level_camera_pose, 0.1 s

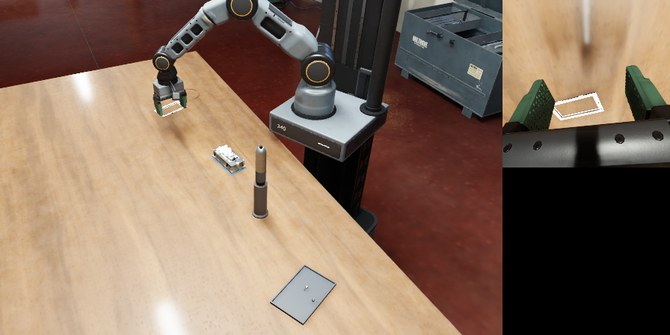R -294 847 1453, 1 100 0, -83 0 -55, 84. Base. Camera 934, 0 61 79, 100 0 0
R427712613501600500417500445084 B500500500

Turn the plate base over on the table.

R423712622501600500402501481084
